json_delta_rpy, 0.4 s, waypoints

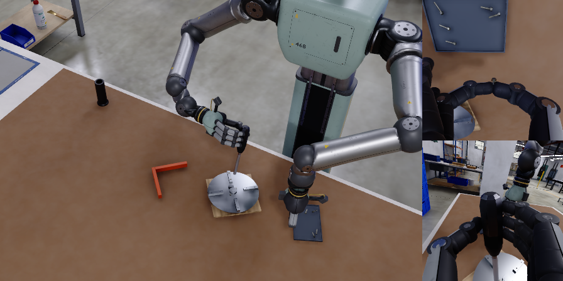R 388 -129 225, 11 99 -3, 96 -10 27, 23, tips 0 -21 145, 23 20 147, 0 19 146, -23 19 147. L 520 126 94, -3 -1 -100, 93 36 -3, 0, tips 0 9 129, 23 -84 142, 0 -6 130, -23 -84 142. Base. Camera 1499 333 1477, -61 -32 -73, -48 88 2

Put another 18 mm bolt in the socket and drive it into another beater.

{"right": {"position": {"x": -22.4, "y": 56.5, "z": -9.1}, "rotation": {"roll": -2.2, "pitch": -25.3, "yaw": 1.5}, "grip": 0.06, "thumb": {"thumb_x": 0.0, "thumb_y": 26.6, "thumb_z": -11.4}, "index": {"index_x": 0.0, "index_y": -15.8, "index_z": -5.7}, "middle": {"middle_x": 0.0, "middle_y": -14.2, "middle_z": -5.2}, "ring": {"ring_x": 0.0, "ring_y": -15.0, "ring_z": -5.0}}, "left": {"position": {"x": 44.7, "y": -41.3, "z": 20.2}, "rotation": {"roll": 0.5, "pitch": -0.9, "yaw": 36.4}, "thumb": {"thumb_x": 0.0, "thumb_y": -2.2, "thumb_z": -1.5}, "index": {"index_x": 0.0, "index_y": -0.3, "index_z": -0.4}, "middle": {"middle_x": 0.0, "middle_y": 3.6, "middle_z": -2.3}, "ring": {"ring_x": 0.0, "ring_y": -0.2, "ring_z": -0.1}}, "base": {"forward": 0.1, "left": 0.1, "turn_left": 0.0}}
